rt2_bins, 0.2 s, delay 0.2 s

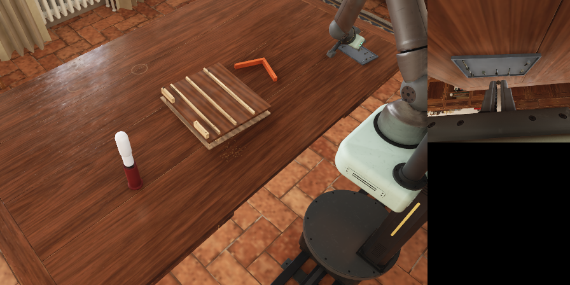R 415 -363 54, -4 -75 -66, 100 -5 0, 6. Base. Camera -113 934 963, 47 -43 -77, -68 -73 0

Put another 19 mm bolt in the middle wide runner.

0 137 148 140 140 127 128 254 128 128 128
